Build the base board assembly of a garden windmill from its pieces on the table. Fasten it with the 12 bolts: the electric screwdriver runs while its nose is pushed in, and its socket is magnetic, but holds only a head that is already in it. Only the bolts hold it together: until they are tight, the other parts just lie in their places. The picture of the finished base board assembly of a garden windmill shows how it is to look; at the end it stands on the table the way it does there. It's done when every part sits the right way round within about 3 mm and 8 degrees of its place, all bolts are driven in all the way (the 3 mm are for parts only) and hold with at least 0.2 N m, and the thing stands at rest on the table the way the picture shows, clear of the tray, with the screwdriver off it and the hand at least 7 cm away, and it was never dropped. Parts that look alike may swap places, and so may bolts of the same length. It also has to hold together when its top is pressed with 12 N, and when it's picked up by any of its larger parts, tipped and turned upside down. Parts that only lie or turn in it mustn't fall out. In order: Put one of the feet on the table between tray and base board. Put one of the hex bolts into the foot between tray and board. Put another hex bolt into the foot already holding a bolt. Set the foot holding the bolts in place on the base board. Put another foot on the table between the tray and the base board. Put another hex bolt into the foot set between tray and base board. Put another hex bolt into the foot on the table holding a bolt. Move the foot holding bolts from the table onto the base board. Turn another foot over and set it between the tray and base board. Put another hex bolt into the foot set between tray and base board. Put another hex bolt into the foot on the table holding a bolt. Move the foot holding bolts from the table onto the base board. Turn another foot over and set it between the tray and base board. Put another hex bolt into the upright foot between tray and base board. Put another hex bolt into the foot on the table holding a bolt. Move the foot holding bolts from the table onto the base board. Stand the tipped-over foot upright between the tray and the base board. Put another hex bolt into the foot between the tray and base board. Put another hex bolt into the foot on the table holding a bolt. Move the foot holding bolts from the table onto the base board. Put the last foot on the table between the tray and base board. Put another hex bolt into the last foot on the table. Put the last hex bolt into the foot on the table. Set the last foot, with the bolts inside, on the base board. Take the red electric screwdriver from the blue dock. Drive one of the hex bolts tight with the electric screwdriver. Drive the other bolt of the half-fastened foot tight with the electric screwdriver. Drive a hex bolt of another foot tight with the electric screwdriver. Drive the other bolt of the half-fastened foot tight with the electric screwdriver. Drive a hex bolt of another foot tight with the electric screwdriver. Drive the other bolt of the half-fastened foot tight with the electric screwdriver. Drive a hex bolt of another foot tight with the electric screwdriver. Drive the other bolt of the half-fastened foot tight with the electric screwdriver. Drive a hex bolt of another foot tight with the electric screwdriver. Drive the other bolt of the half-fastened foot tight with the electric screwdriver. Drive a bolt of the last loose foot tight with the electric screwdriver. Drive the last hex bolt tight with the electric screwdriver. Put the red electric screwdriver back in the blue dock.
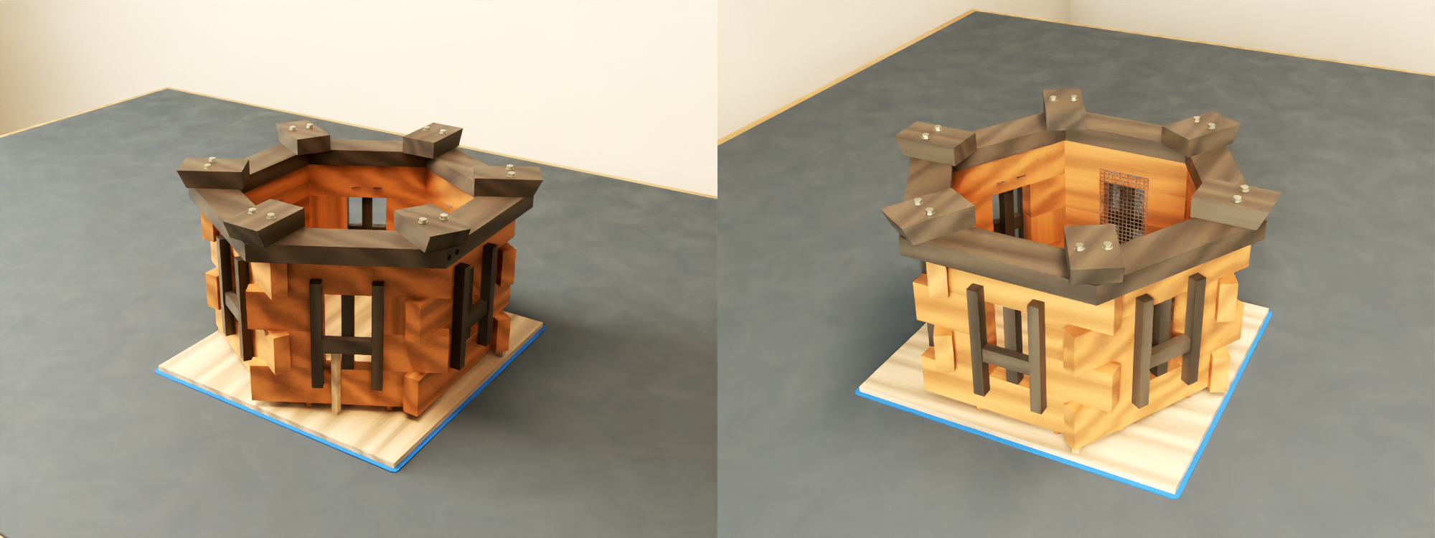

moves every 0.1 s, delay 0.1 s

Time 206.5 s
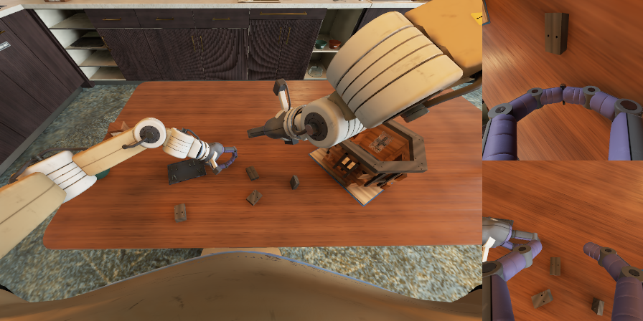C555 R517576332473570566592497540048t500467646i500532646e581501297 L495627339560574529441566454000t500507629i500494630e406574289 E500555

L515498497486481487500
L515498498486482487500
L515498498486482487500
L515498497486482487500
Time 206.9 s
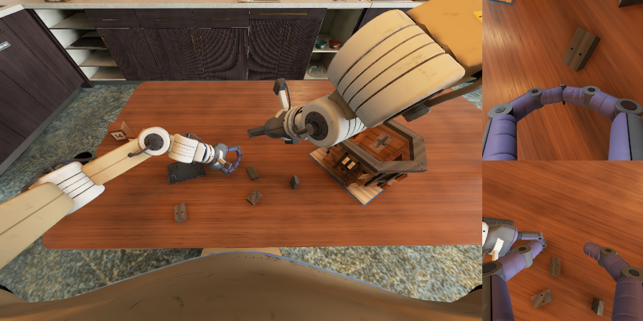C555 R517576332473570566592497540048t500467646i500532646e581501297 L502627338566568531473561425000t500507629i500494630e409581286 E500555

L514499497485482487500
L514498497485483486500
L515498498485484486500
L515498497484484486500
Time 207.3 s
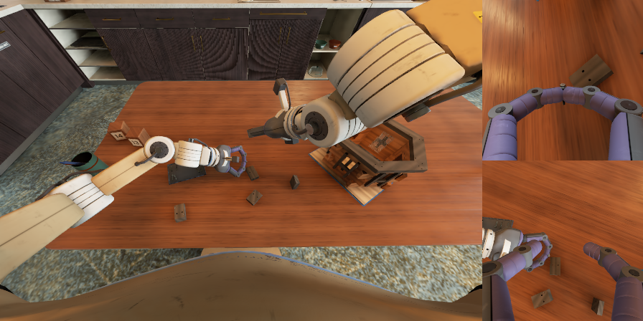C555 R517576332473570566592497540048t500467646i500532646e581501297 L508627338571562533504544410000t500507629i500494630e413587282 E500555

L515498497483485486500
L515498497483485486500
L514499497483485485500
L512501496484486486500
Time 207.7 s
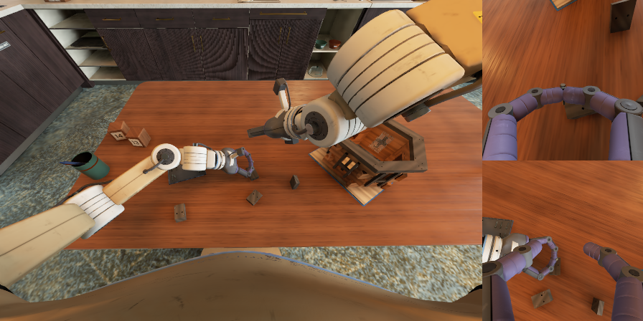C555 R517576332473570566592497540048t500467646i500532646e581501297 L514627337575557534527521406000t500507629i500494630e418592277 E500555

L510505497486488488500
L511510497489491491500
L508513498494495494500
L504513498498498498500
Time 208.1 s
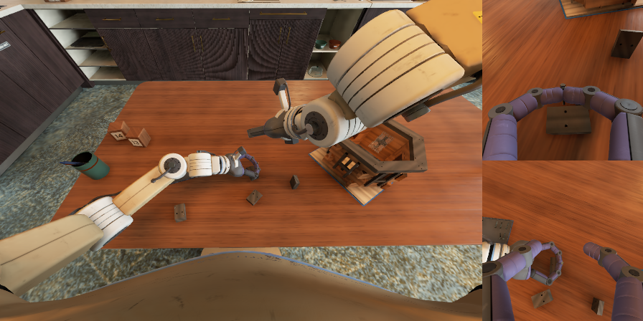C555 R517576332473570566592497540048t500467646i500532646e581501297 L518631337578552535541501409000t500507629i500494630e422596272 E500555

L501509499
L500504499
L500500499
hold
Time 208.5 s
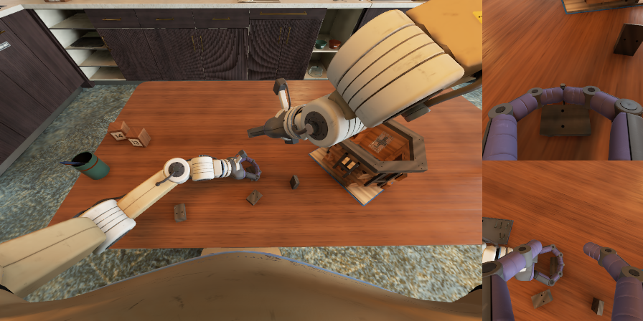C555 R517576332473570566592497540048t500467646i500532646e581501297 L518634336578552535541501409000t500507629i500494630e423597272 E500555

hold
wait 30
L498500498
L496502498
L496502498
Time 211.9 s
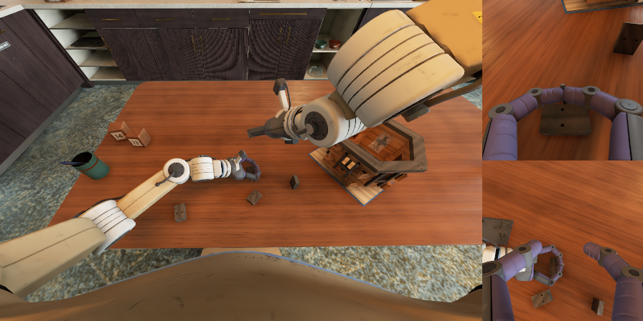C555 R517576332473570566592497540048t500467646i500532646e581501297 L517634336578552535541501409000t500507629i500494630e422597271 E500555

L497501498
hold
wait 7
L500499500
L500499500499500500500
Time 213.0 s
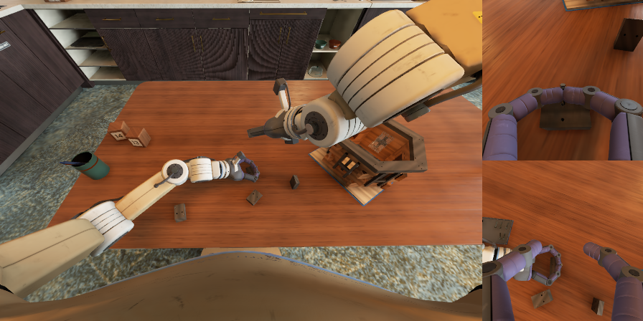C555 R517576332473570566592497540048t500467646i500532646e581501297 L517635336578552535541501409000t500507629i500494630e422597271 E500555

hold
L500498500
hold
hold
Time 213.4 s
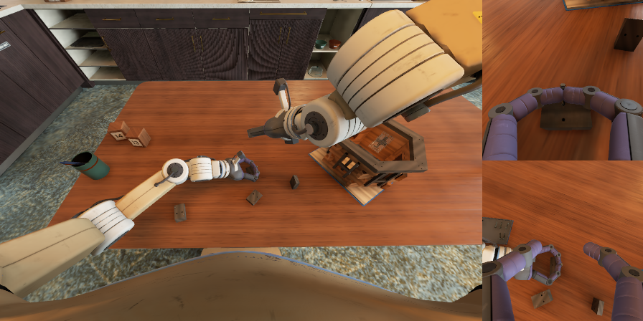C555 R517576332473570566592497540048t500467646i500532646e581501297 L517635336578552535541500409000t500507629i500494630e422597271 E500555

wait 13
L500500499
L500502499e499499502
L500503498501500498500
L499502499502500495500
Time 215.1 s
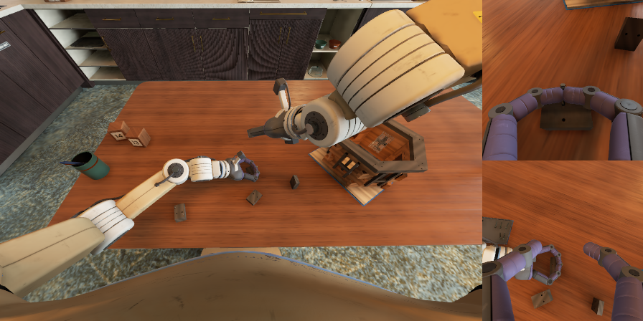C555 R517576332473570566592497540048t500467646i500532646e581501297 L517636336578552535541500409000t500507629i500494630e422597271 E500555

L499501499504499493500
L499500499505499491500
L499500498505500490500
L498501498505500488500
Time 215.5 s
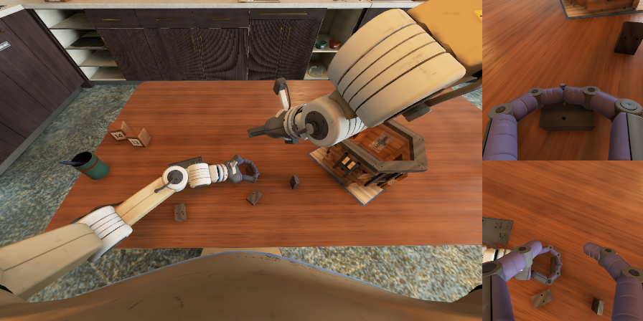C555 R517576332473570566592497540048t500467646i500532646e581501297 L516636336583540538542500409000t500507629i500494630e421599268 E500555

L498502499506500487500
L498502498506500486500
L498502498505500489500t500498499i500504498
L499501499503500494500t500499500i500501500
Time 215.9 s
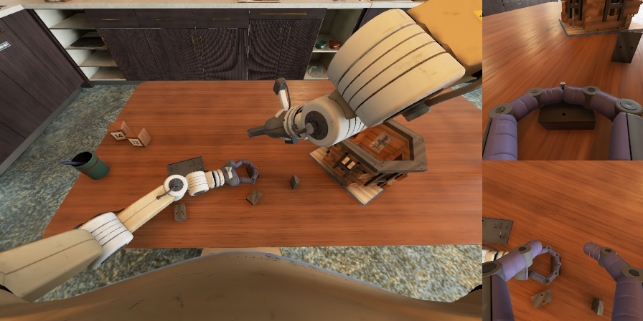C555 R517576333473570566592497540048t500467646i500532646e581501297 L516637336589521540541499409000t500507629i500494630e422601265 E500555

Lt500502500i500498500
Lt500504500i500496500
Lt500509500i500491500
Lt500506500i500492500
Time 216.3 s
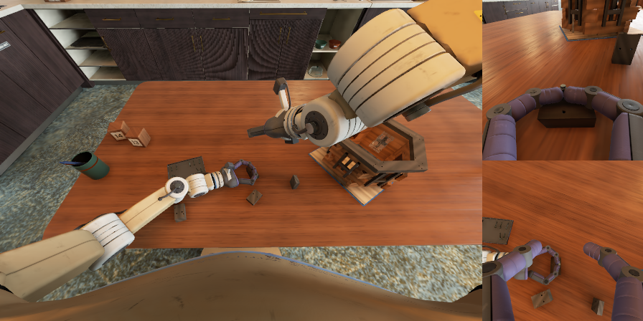C555 R517576332473570566592497540048t500467646i500532646e581501297 L516637336589520540541500409005t500512630i500490630e423601265 E500555

Lt500504500
hold
hold
hold
L498497498
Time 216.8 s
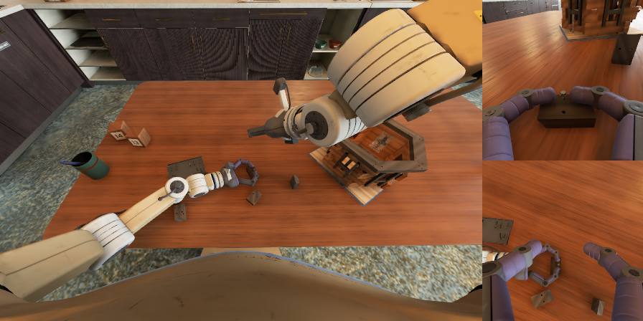C555 R517576332473570566592497540048t500467646i500532646e581501297 L516637336589520540541500409015t500516630i500485630e423601265 E500555

L493493496
L488486495501500502500
L482477496503501506500
L476475497506503513500t500499500
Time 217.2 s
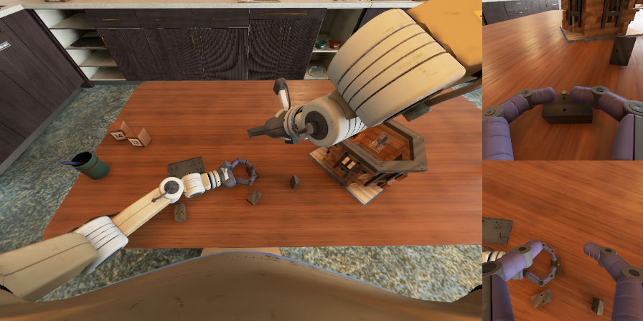C555 R517576332473570566592497540048t500467646i500532646e581501297 L511632335589523541541503409015t500516630i500485630e417601262 E500555

L468483500509505522500e463482512
L462491501511508527500i500501500
L461495502512511529500
L461497502511513530500t500499500
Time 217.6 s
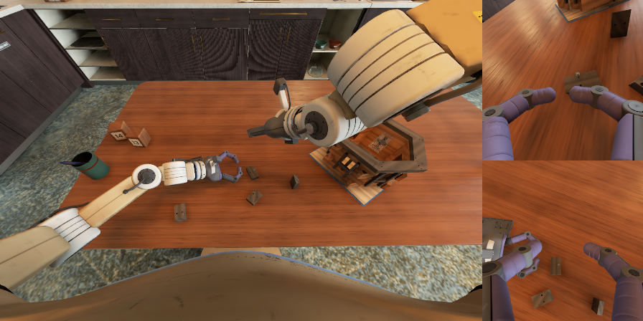C555 R517576333473570566592497540048t500467646i500532646e581501297 L496628335580547537526529408013t500515630i500485630e402592268 E500555

L460497503510514530500t500497499i500504498
L460497503509515529500t500496498i500506497
L460496503507517529500t500496498i500507497
L460497503506519529500i500504499
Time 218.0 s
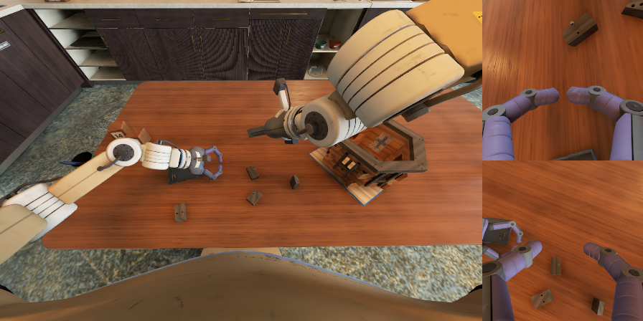C555 R517576332473570566592497540048t500467646i500532646e581501297 L477627337560575530486546412003t500511628i500492628e395579278 E500555

L460497505504521528500t500502502i500496503
L460497506503522528500i500496503e506460532
L461497505501522527500t500502502e508454532
L460497504499523526500t500500501e511451530
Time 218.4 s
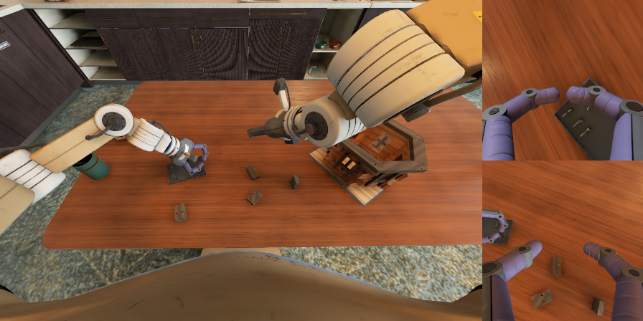C555 R517576332473570566592497540048t500467646i500532646e581501297 L462627338539590520449539423008t500513630i500489630e395564289 E500555

L460496505497524525500e517451528
L461497505496524524500t500499500e523454525
L462498504495525524500e529458523
L465501504494524522500i500501500e533466520
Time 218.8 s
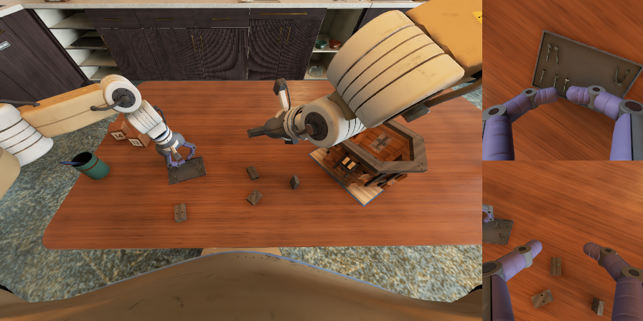C555 R517576332473570566592497540048t500467646i500532646e581501297 L445628340511599507416513447007t500512630i500488630e402545299 E500555

L471507503494519518500e535479515
L479512502495514513500e531489511
L490514500
L497514499
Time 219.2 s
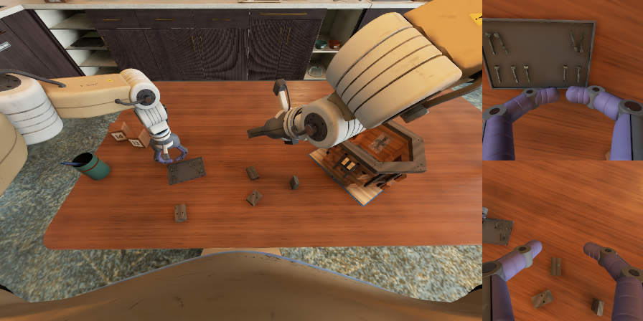C555 R517576332473570566592497540048t500467646i500532646e581501297 L435633341493600499407494464006t500512630i500489630e411540303 E500555

L500505499
hold
hold
hold
hold
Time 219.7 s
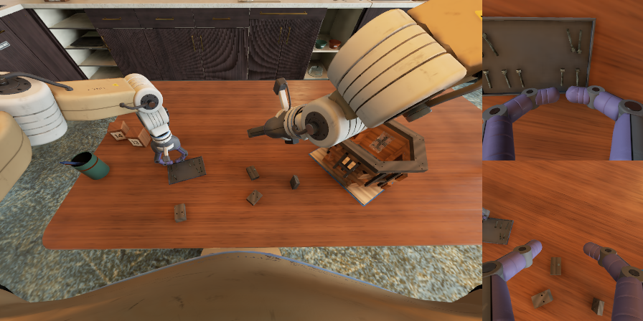C555 R517576332473570566592497540048t500467646i500532646e581501297 L435634341493600500407494464006t500512630i500489630e412541303 E500555

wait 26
L501499498
L501502497500502500500
L501506496500503500500
L500510495500505500500
L500512495500506500500
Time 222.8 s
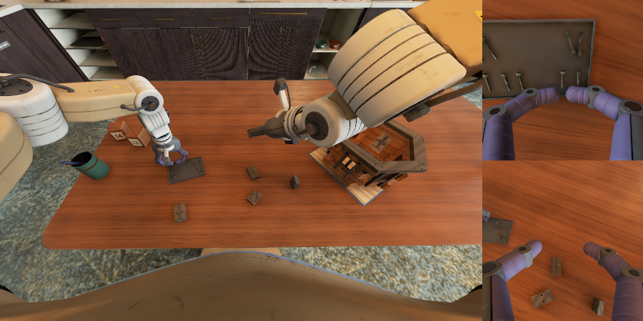C555 R517576332473570566592497540048t500467646i500532646e581501297 L435636341493600500406493467006t500512630i500489630e412542303 E500555

L500511496500505500500
L500507497
L500505498
L500504498
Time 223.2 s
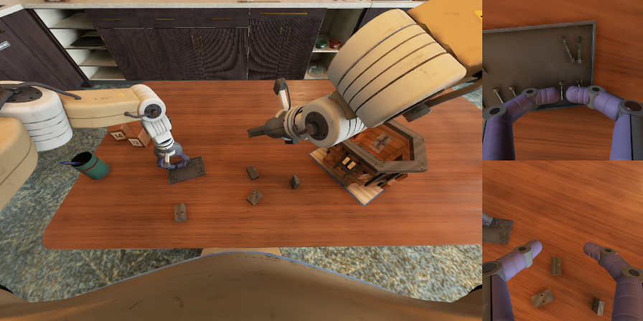C555 R517576332473570566592497540048t500467646i500532646e581501297 L435641339493600500404493472006t500512630i500489630e412545303 E500555

L501502498
hold
hold
hold
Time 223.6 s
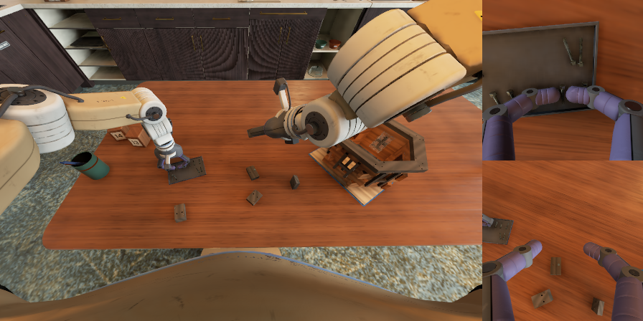C555 R517576332473570566592497540048t500467646i500532646e581501297 L435642339493600500404493472006t500512630i500489630e412545303 E500555

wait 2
L500499499
Lt500498500i500502500
Lt500495500i500504500
Li500504501
Lt500496500i500504501
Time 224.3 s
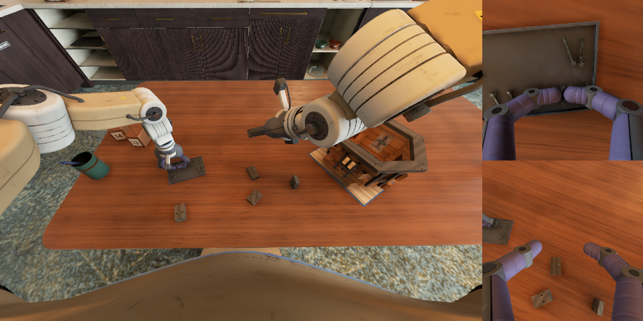C555 R517576332473570566592497540048t500467646i500532646e581501297 L435642339493600500404494472000t500508630i500492630e412545303 E500555

Lt500500499i500501500
L500500499t500499498i500503497
Lt500498498i500504497
L500499498i500504498
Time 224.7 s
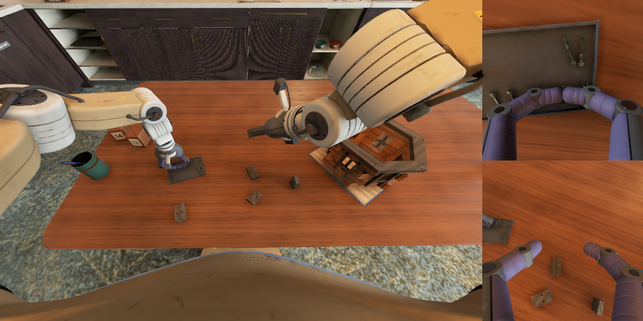C555 R517576332473570566592497540048t500467646i500532646e581501297 L435642340493600500404494472000t500508629i500494630e412545303 E500555

Lt500497499
Li500505498
Lt500496499i500506497
Lt500496498i500507496
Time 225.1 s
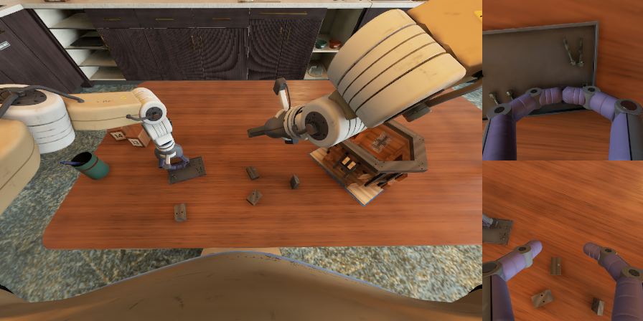C555 R517576332473570566592497540048t500467646i500532646e581501297 L435642339493600500404494472000t500507629i500493630e412545303 E500555

hold
hold
hold
hold
Le501514498
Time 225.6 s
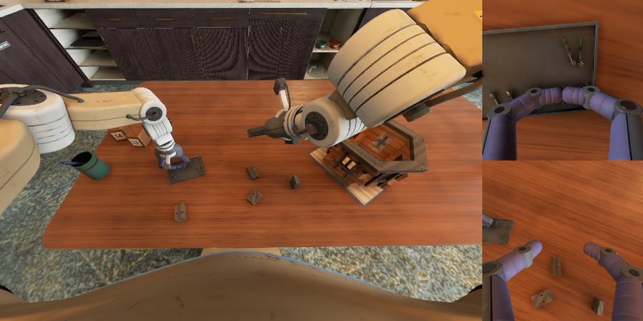C555 R517576332473570566592497540048t500467646i500532646e581501297 L435642339493600500404494472000t500507629i500493630e412545303 E500555

L500496499
L499490498
L500485499e500488502
L501483499
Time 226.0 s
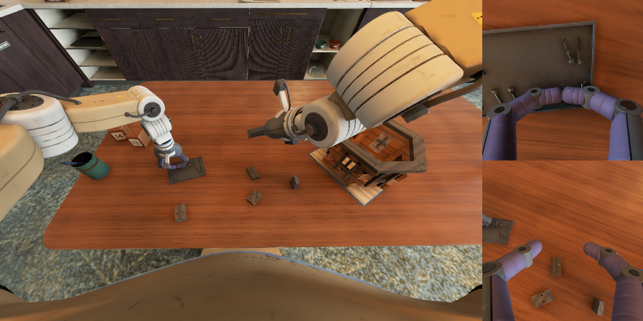C555 R517576332473570566592497540048t500467646i500532646e581501297 L435640340493600500404494472000t500507629i500494630e411547302 E500555

L501486498e502487503
hold
L500497499
L500498499
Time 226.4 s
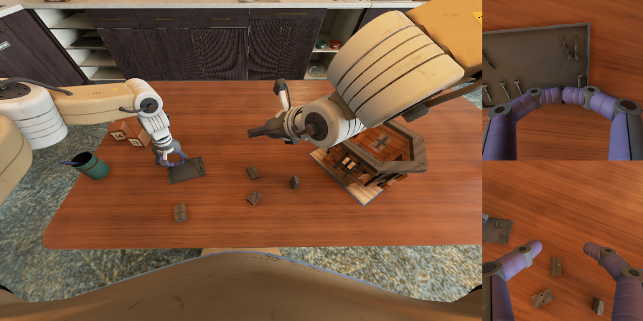C555 R517576332473570566592497540048t500467646i500532646e581501297 L435636340493600500404493472000t500507629i500494630e410543302 E500555

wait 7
Li500508495
hold
hold
hold
L500496499
L500494499
L503490499
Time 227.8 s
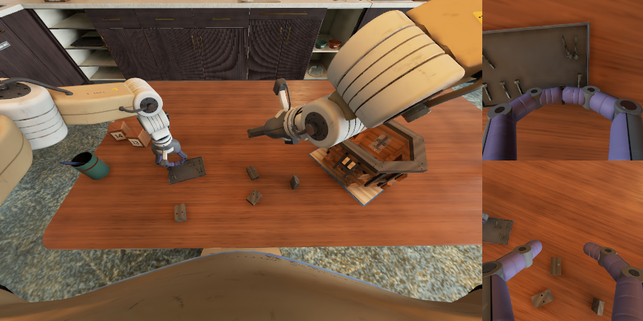C555 R517576332473570566592497540048t500467646i500532646e581501297 L435636340493600500404494472000t500507629i500494630e410542302 E500555

L506487498501498499500
L511488498502494497500e498493500
L514492497503490494500t500497499
L518495497503487492500
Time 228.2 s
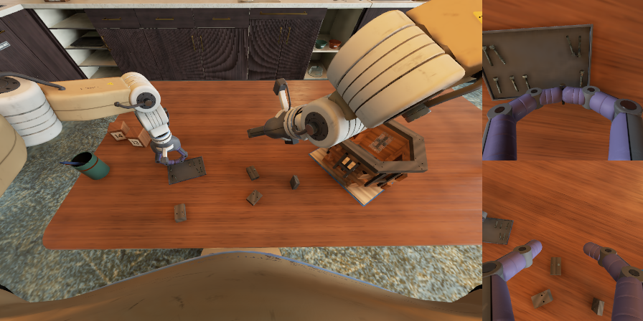C555 R517576332473570566592497540048t500467646i500532646e581501296 L438631339496600502406497467000t500507629i500494630e408539302 E500555

L520496497503486492500
L520497497503487492500
L521498496503487491500
L521498496502487491500
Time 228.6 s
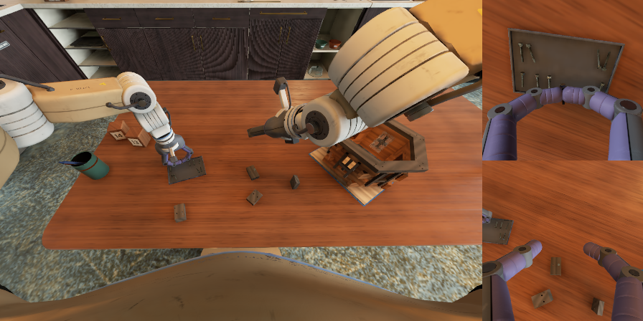C555 R517575332473570566592497540048t500467646i500532646e581501296 L446630339507600507414509450000t500507630i500494630e404542300 E500555

L522497497502487491500
L521497497501487491500
L520497497501487490500
L520498497501487490500
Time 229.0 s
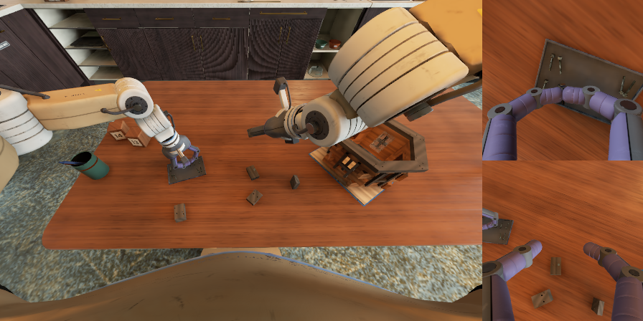C555 R517575332473570566592497540048t500467646i500532646e581501296 L455630338517598511427520435000t500507630i500494630e402545299 E500555

L521498498501487490500
L521498497500488490500
L521498497499488490500
L521497497499488490500
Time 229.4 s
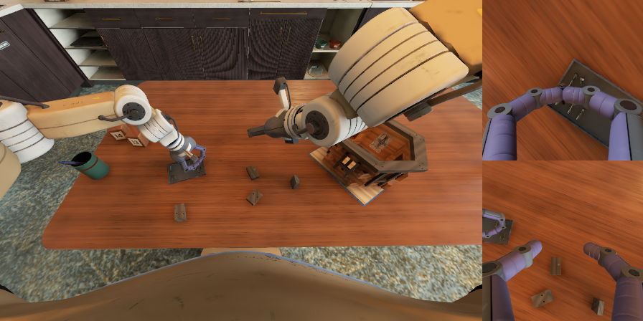C555 R517575332473570566592497540048t500467646i500532646e581501297 L464629338529595516444530423000t500507630i500494630e400550297 E500555

L521497498499487489500
L522496498499488489500e498509496
L522497498499488489500
L522498497498488489500i500508494
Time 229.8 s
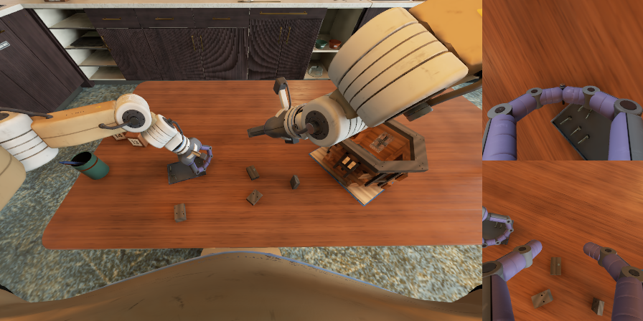C555 R517576332473570566592497540048t500467646i500532646e581501297 L473629338539590520463535414000t500507630i500494630e399554296 E500555

L522498497498488489500
L521497497497489489500
L521497497497489489500
L521497497497489488500
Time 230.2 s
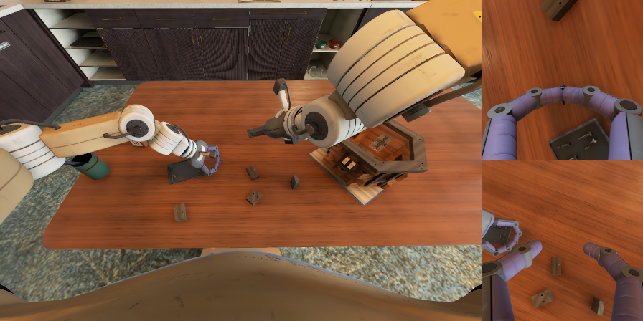C555 R517576332473570566592497540048t500467646i500532646e581501297 L482628337549584524483536408000t500507630i500494630e399560294 E500555

L521498497497489488500
L521498497496490488500
L521498497496490488500
L521497498496490488500
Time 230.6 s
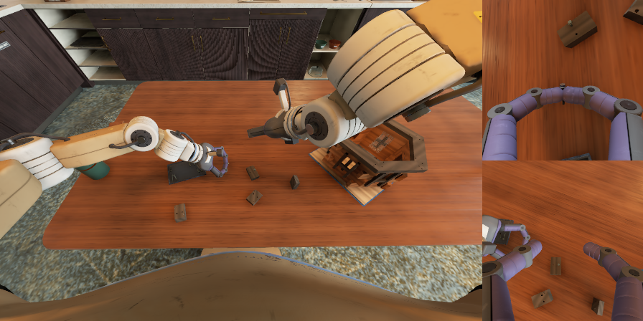C555 R517576332473570566592497540048t500467646i500532646e581501297 L490628336558577527503531405000t500507630i500494630e400566291 E500555

L521498497496491488500e505513495
L521498497495491488500
L521498497495491488500
L521498498495491487500
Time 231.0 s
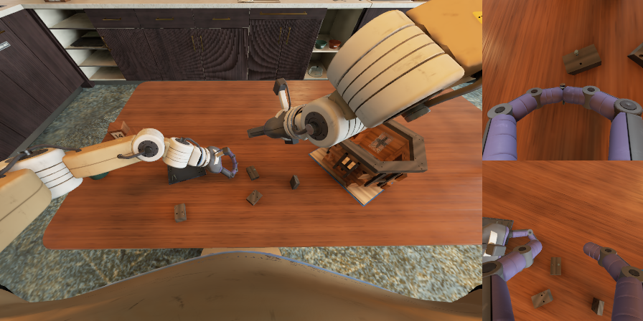C555 R517576332473570566592497540048t500467646i500532646e581501297 L499628336566568531521523405000t500507630i500494630e403572289 E500555

L521498497494492487500
L519499497494492487500
L519500497494492488500
L517505498495493489500
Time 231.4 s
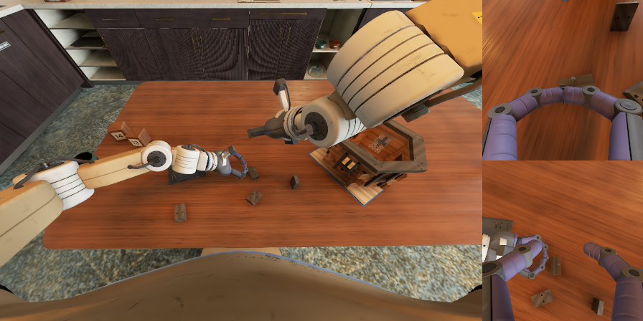C555 R517576332473570566592497540048t500467646i500532646e581501297 L508627335574558534535509407000t500507629i500494630e406580285 E500555

L514507498496495491500
L509511498498497494500
L505512498
L503510498
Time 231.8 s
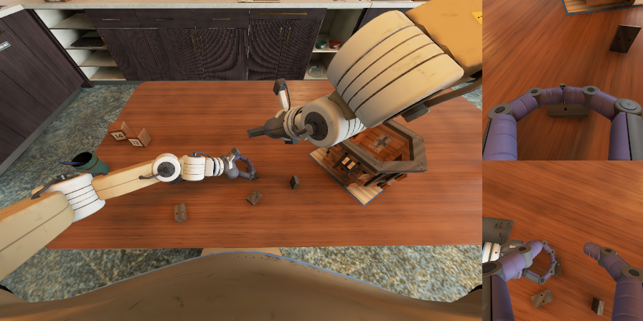C555 R517576332473570566592497540048t500467646i500532646e581501297 L513631335578552535541500409000t500507629i500494630e410585282 E500555

L501507499
hold
hold
L501498499
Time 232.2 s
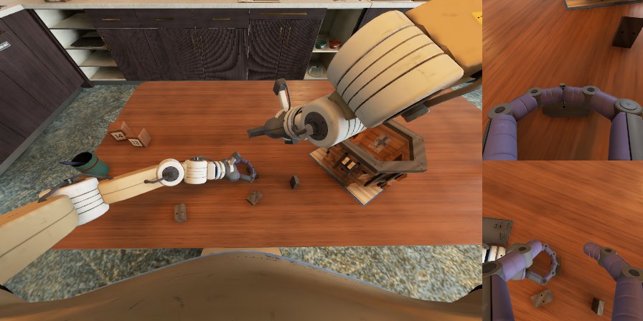C555 R517576332473570566592497540048t500467646i500532646e581501297 L513634335578552536541500409000t500507629i500494630e410586282 E500555

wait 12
L499500499i500509493
L498501498
L498501498
L499501498
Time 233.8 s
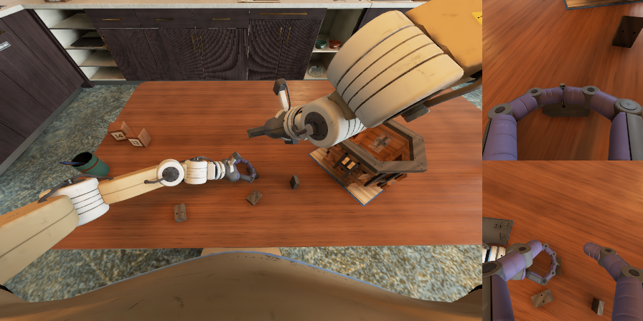C555 R517576332473570566592497540048t500467646i500532646e581501297 L513635335578552536542500409000t500507629i500494630e410586281 E500555

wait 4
Lt500498499
hold
hold
hold
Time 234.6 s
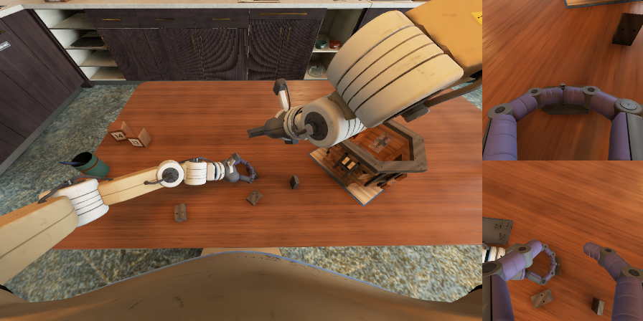C555 R517576332473570566592497540048t500467646i500532646e581501297 L513635335578552536542500409000t500507629i500494630e410586281 E500555

hold
hold
hold
hold
hold
hold
Lt500497500
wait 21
Li500509492
hold
hold
hold
hold
hold
hold
hold
hold
hold
hold
hold
hold
hold
hold
hold
hold
L500500499
L501502500
L501503499500500499500
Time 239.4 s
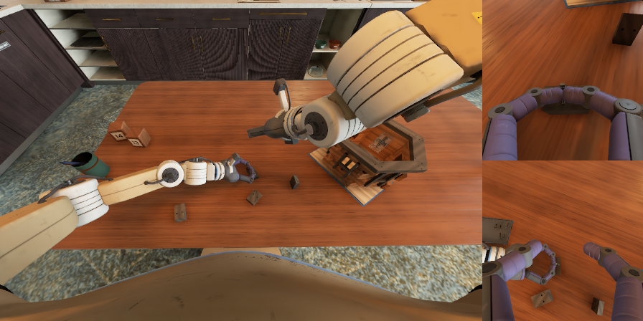C555 R517576332473570566592497540048t500467646i500532646e581501297 L513635335578552536542500409000t500507630i500494630e411586281 E500555

L500503499501500496500
L499501498503500493500e498505495
L498500498505500491500
L498500499505500490500t500495497i500506498
